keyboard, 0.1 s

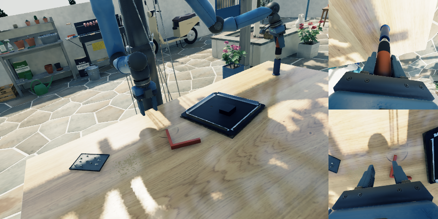R -140 436 793, 0 100 1, 88 -1 48, 51. L 664 390 1299, 31 95 1, 0 -1 100, 39. Base. Camera 1342, -8 49 87, 99 16 0

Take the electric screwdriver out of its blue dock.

R> a17 f8 s8 e3 z17 L> a1 r15 x10
